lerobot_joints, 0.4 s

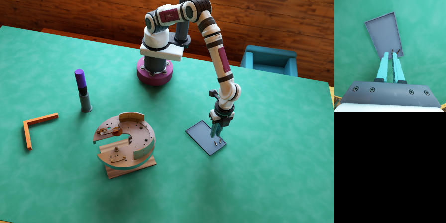R joints -42 45 89 -15 54 1, 337 305 64, 0 -1 -100, -46 89 -1, 11. Camera 1067 175 1042, -63 -6 -77, -18 98 7
{"j1.pos": -42.4, "j2.pos": 45.3, "j3.pos": 88.6, "j4.pos": -15.1, "j5.pos": 54.3, "j6.pos": 1.2, "grip.pos": 14}

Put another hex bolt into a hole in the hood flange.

{"j1.pos": -43.2, "j2.pos": 47.0, "j3.pos": 88.6, "j4.pos": -14.0, "j5.pos": 51.7, "j6.pos": 1.3, "grip.pos": 14}
